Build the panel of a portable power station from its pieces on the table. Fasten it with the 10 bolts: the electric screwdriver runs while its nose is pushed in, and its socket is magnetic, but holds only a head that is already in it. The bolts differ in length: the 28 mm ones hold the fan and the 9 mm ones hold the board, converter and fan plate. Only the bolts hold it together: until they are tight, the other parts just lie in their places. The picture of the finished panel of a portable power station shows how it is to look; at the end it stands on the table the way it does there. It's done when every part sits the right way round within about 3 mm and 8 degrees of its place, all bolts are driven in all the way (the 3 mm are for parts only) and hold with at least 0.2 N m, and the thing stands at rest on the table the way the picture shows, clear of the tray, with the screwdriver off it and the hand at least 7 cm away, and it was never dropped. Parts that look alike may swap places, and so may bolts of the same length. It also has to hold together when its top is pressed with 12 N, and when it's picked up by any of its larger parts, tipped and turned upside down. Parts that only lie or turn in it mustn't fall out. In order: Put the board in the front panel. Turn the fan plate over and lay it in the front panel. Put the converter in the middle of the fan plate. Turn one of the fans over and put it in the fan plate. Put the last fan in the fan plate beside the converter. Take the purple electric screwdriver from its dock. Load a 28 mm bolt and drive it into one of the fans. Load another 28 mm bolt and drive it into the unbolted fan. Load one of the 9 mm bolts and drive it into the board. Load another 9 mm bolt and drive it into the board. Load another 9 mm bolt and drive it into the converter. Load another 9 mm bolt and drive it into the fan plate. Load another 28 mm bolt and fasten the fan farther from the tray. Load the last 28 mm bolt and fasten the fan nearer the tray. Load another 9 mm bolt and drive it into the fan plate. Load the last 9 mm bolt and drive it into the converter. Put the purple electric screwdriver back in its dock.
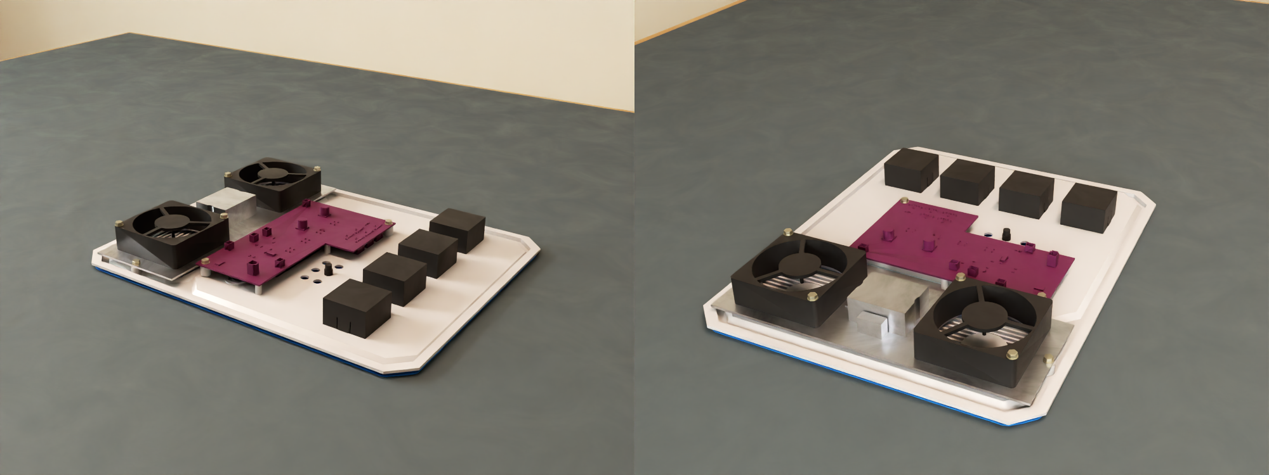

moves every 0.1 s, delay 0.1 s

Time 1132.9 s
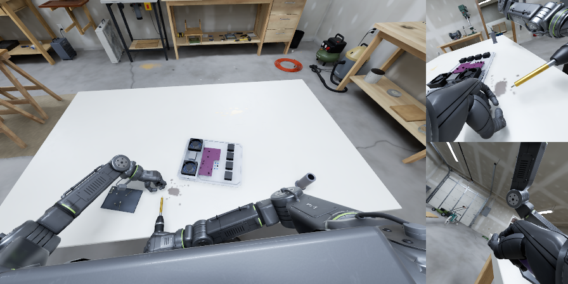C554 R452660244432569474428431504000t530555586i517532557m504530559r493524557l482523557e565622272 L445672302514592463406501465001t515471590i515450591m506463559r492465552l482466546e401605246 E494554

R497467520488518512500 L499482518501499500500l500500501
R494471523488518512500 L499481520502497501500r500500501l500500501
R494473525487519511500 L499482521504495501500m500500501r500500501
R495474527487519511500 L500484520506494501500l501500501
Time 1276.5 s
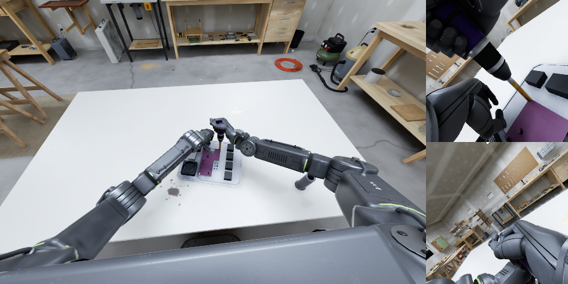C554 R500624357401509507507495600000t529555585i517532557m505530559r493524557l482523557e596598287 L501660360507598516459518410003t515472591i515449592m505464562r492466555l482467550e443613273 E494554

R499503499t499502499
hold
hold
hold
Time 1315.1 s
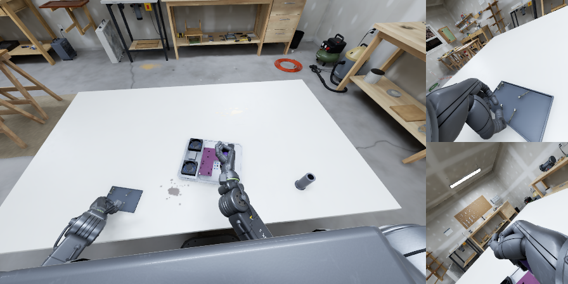C554 R507615323430507571571495571000t529555585i517532557m505530559r493524557l482523556e563626216 L407665283512598519582501443003t514472590i515449592m505464562r492466555l482467550e405601190 E494554

L502520498501492498500
L501517499
hold
hold
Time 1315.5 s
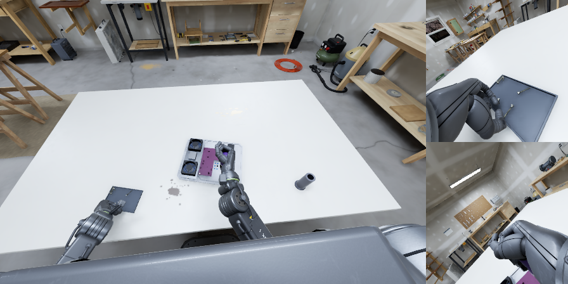C554 R507615323430508571571495571000t529555585i517532557m505530559r493524557l482523556e563626216 L407671283512597521587500450003t514472590i515449592m505464562r492466555l482467550e411606190 E494554

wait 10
Rl499511482
hold
hold
Rt500501499
hold
hold
hold
hold
hold
hold
hold
hold
Rt499502500
hold
hold
hold
hold
Rt498502499
hold
hold
hold
hold
Rt499502498
hold
hold
Rm500507484l499511483 L501501501
L504504505
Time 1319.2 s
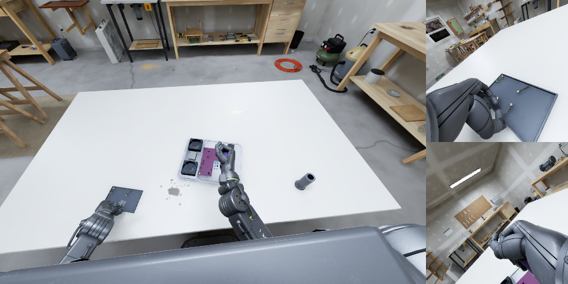C554 R507615323430508571571495571000t529555585i517532557m505530559r493524557l482523556e563626216 L407672283512597521587500450003t514472590i515449592m505464562r492466555l482467550e412606190 E494554

L507508509
Rt499501499 L507509510
L507509508500501500500
L504507505
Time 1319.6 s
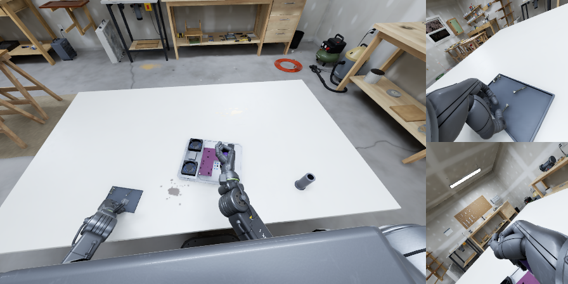C554 R503613328431508572571495570000t529555585i517532557m505530559r493524557l483524556e558624220 L404671291512597521586500450003t514472590i515449592m505464562r492466555l482467550e408606199 E494554

L503505503
L502505501
L502504501
Rt499501500 L501503500
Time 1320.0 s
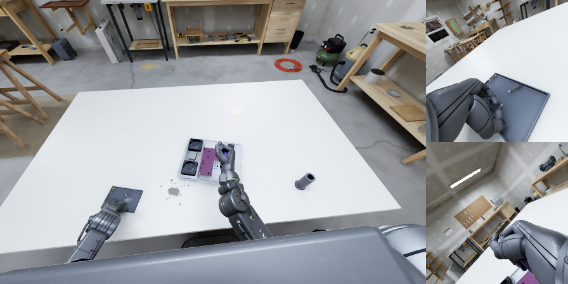C554 R507615323430508571571495571000t529555585i517532557m505530559r493524557l483524556e563626216 L409676287512597521586500450003t514472590i515449592m505464562r492466555l482467550e414610194 E494554

Rl498511482
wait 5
Rt499502499
Li499500500
Rl499511482
Ri499505489 Lt500501501
Lt500499501i500501500
Lt500498499i500502499l500500499
L501501500t501496498i501504498m500500498r500500498l500500498
Li501504498m500500497
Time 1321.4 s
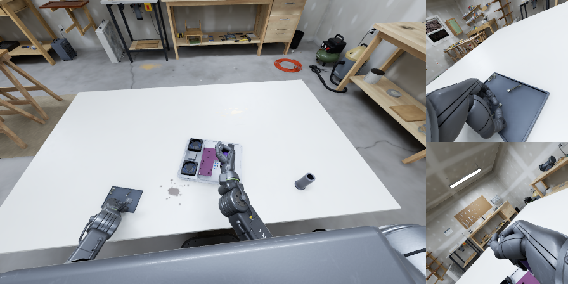C554 R503613328431507572571495570000t530555586i517532557m505530559r493524557l482524556e558624220 L405674293513597521586500449001t515471590i515450591m505464562r492466555l482467550e409608200 E494554

Lt500497499r500500497l501500498
Lt500498500i500502500m500500497l501500498
L501500499t500499501m500500497r500500498
L501501499t500501501i500499501r500500498l500500498
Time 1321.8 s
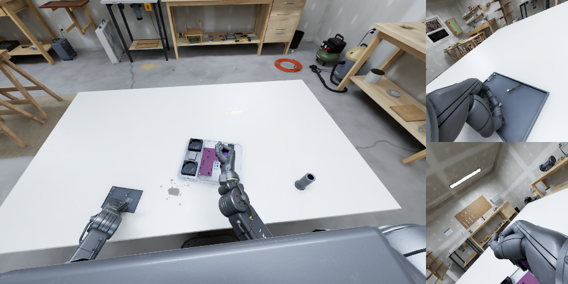C554 R507615323430508571571495571000t530555586i517532557m505530559r493524557l482524556e563626216 L409677287512597521586500450000t515467588i516454590m506464559r492466552l483467547e414611194 E494554

Lm500499498r500499498l500499499
L500502500i500499501m500499500r500499500
Lt499502501i499498501m500500502l500500501
Ri500506490 Lr500500502
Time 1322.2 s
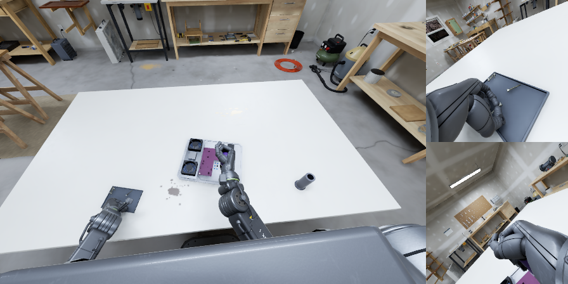C554 R503613328431507572571495570000t530555586i517532557m505530559r493524557l482524556e558624220 L405675293513597521586500449000t515467589i516454590m506463557r492466551l482466546e409608200 E494554

Lt499501501i499499501m500500503l500501502
L501501499t500498500i500502500m500500501l500500501
Li500503500m500500498r500499498l500499499
Lt500497500r500500498l500500498
Lt500498500r500500498l500500498
